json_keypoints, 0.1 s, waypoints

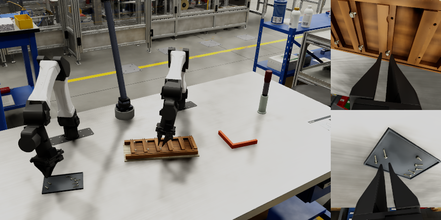R 343 -478 47, 28 13 -95, -44 90 -1, 11. L 381 -9 53, 11 -32 -94, 53 82 -22, 15. Camera 1417 -640 873, -75 47 -48, 52 85 2
{"right": {"points": [308.6, -494.4, 160.9, 349.5, -492.3, 47.1, 335.7, -464.5, 46.9]}, "left": {"points": [368.0, 29.1, 165.9, 389.8, 5.6, 49.0, 371.5, -23.0, 56.5]}}

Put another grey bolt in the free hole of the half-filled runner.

{"right": {"points": [310.0, -494.5, 161.4, 350.2, -493.1, 47.3, 336.6, -465.3, 47.0]}, "left": {"points": [367.6, 28.4, 181.9, 390.5, 6.9, 64.6, 370.8, -24.3, 72.5]}}
